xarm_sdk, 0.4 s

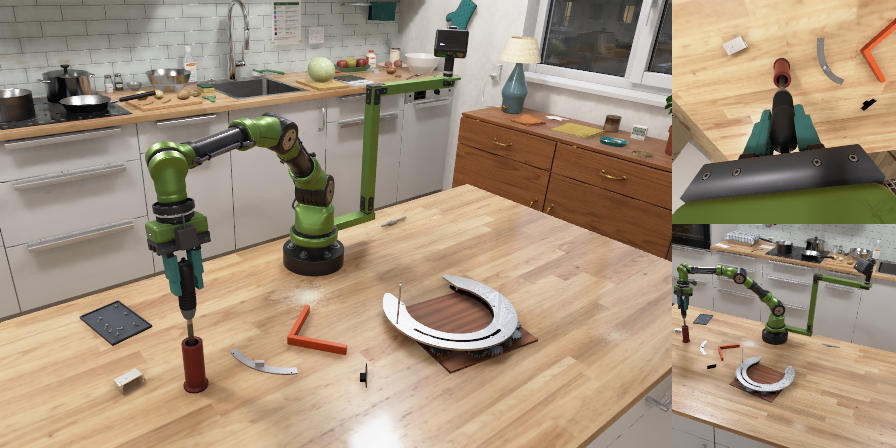R 280 -480 230, 16 0 -99, -1 100 0, 30. Camera 1101 -796 747, -71 56 -42, 61 79 3
arm.set_servo_cartesian([279.8, -479.7, 230.3, -179.9, 9.2, -179.5])
arm.set_gripper_position(275)

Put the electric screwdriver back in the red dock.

arm.set_servo_cartesian([279.8, -479.7, 198.8, -179.9, 9.3, -179.5])
arm.set_gripper_position(2)
